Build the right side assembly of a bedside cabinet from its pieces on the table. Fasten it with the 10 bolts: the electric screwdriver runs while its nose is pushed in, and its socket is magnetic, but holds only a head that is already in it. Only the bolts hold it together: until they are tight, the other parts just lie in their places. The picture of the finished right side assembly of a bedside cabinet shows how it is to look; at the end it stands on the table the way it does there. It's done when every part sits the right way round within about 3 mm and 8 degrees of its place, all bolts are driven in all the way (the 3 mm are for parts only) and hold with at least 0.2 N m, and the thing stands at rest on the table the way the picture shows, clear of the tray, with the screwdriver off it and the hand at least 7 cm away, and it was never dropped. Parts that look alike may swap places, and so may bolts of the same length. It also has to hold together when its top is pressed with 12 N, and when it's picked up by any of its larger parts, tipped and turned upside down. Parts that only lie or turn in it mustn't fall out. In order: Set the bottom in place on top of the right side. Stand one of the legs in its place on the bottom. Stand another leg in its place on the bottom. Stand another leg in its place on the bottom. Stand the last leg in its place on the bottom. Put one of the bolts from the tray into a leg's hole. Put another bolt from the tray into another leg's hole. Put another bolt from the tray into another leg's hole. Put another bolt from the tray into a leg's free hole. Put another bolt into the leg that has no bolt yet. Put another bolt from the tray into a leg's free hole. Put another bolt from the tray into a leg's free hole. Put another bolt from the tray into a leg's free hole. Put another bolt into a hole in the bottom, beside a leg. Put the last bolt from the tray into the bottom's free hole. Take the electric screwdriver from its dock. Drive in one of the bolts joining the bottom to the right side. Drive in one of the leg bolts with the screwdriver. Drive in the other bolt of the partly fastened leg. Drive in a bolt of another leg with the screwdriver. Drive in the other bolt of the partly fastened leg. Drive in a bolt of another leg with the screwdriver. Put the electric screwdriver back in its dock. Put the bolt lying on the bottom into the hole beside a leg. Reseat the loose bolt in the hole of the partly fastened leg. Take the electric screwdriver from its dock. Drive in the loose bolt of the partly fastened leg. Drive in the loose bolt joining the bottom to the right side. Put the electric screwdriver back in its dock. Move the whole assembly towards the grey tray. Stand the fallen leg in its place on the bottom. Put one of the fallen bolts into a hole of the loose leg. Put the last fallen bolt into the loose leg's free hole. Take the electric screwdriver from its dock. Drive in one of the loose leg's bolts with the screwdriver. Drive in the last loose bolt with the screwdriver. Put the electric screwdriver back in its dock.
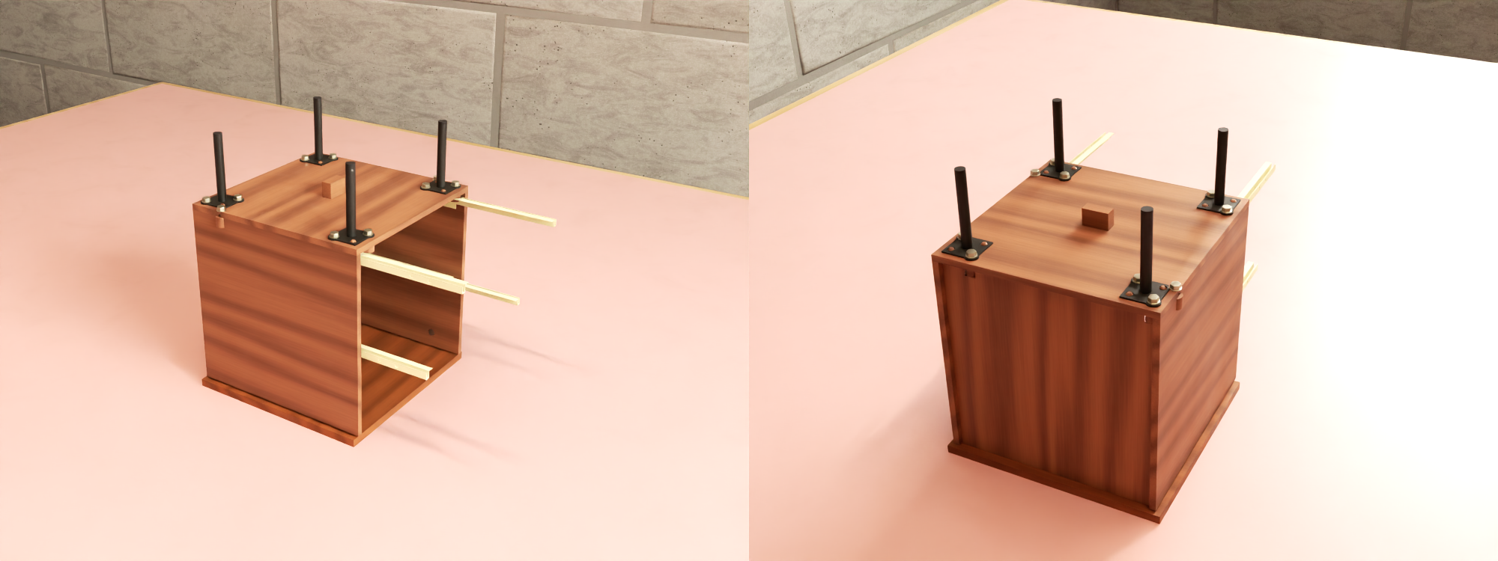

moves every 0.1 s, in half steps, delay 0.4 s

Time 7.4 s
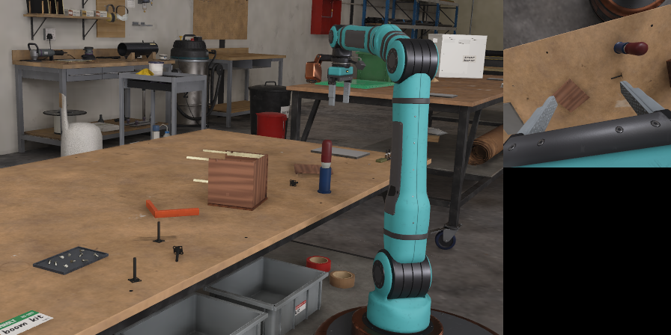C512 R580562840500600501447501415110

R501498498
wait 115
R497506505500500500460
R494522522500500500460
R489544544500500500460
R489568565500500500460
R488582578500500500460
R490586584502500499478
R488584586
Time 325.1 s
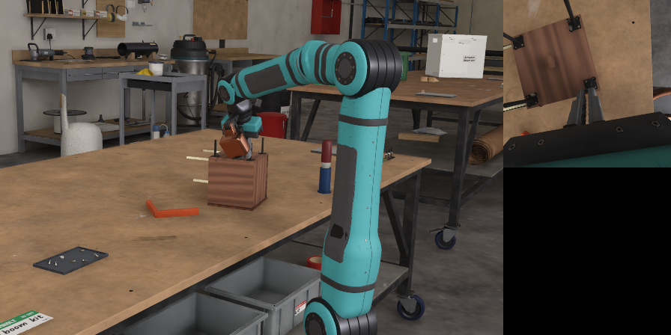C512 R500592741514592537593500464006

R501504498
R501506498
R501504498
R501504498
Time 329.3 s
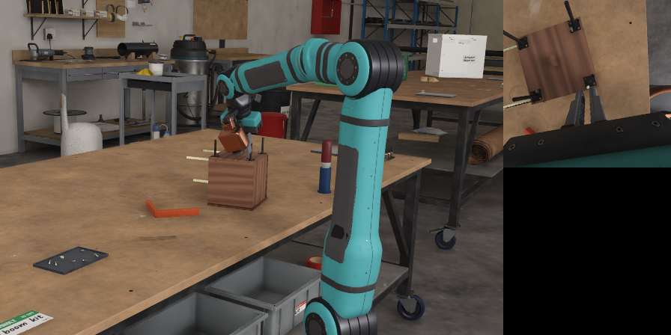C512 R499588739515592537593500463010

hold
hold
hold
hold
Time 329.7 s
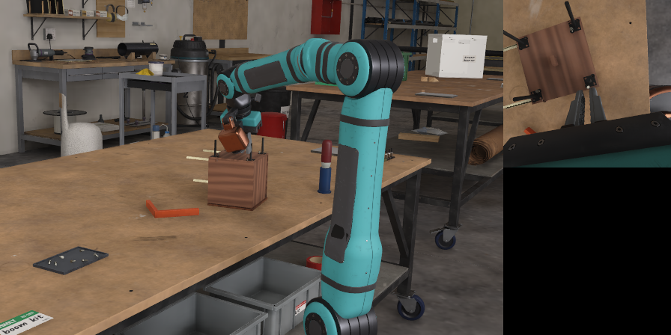C512 R499588739515592537593500463010

hold
hold
hold
hold
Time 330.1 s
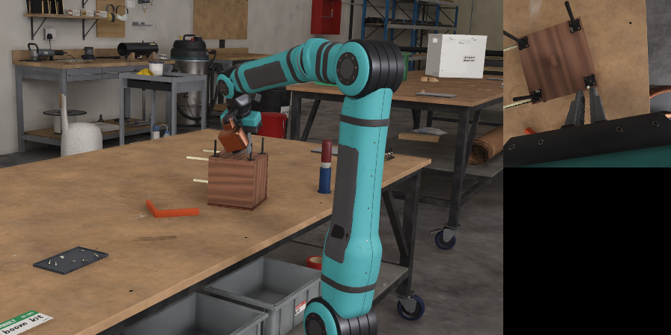C512 R499588739515592537593500463010

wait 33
R498500492499498498505
R485504475495492495500
R470512450490486492497
R448518423483480490500
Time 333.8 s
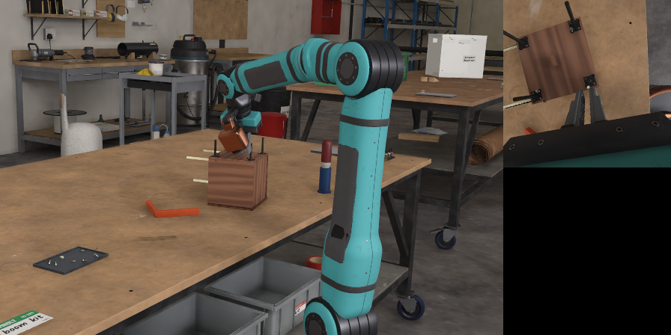C512 R499588739515592537593500463010

R434524402480476487500
R426526389476472488500
R423526384476470488500
R423526384474470488500
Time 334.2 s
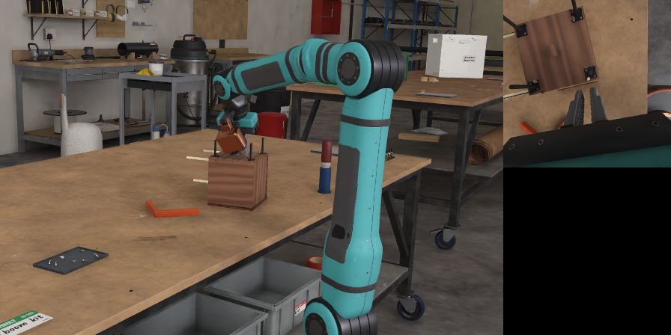C512 R496590734516593534595496468013

R419528385474470488500
R415534384473472491500
R414538382473472491500
R416536382473470493500
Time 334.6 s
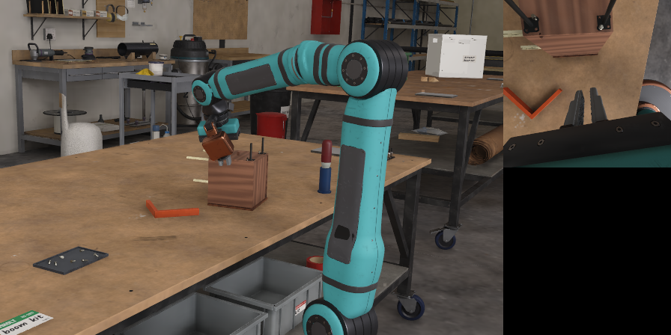C512 R483594716518595525598485485012

R417532384471470493500
R418528388472470495500
R416528390472470495500
R416528390472470495500
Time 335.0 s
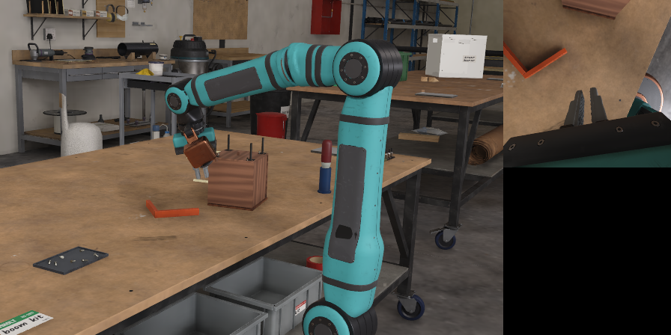C512 R469600697521597514597478504012

R416528388470470498500
R417528386470472498500
R417528384471472500500
R417530384471470500500
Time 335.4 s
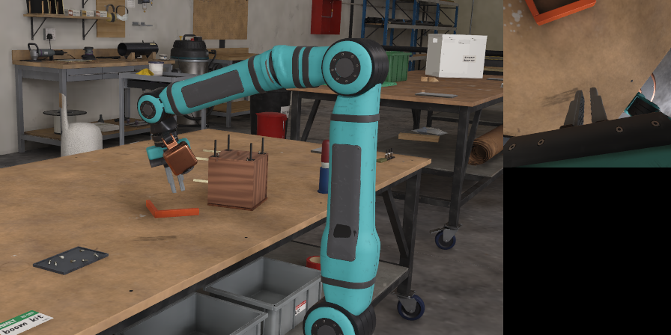C512 R454606678523597503594477525012

R415530386471470500500
R417526386469470502500
R422524387469472502500
R422522387470472504500
